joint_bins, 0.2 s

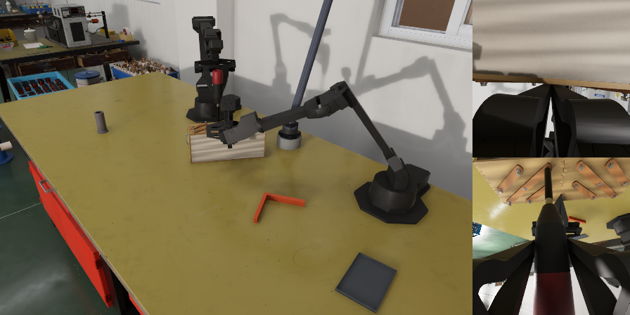R joints 59 -23 118 0 37 0, 261 -140 263, 38 63 -68, -85 52 0, 36. L joints 50 40 74 77 72 -109, 271 -75 135, -58 -75 -31, 79 -61 -1, 0. Camera 1002 781 664, -58 -64 -50, -74 67 1

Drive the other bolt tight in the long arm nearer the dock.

128 128 124 127 131 128 100 128 128 128 128 128 128 0
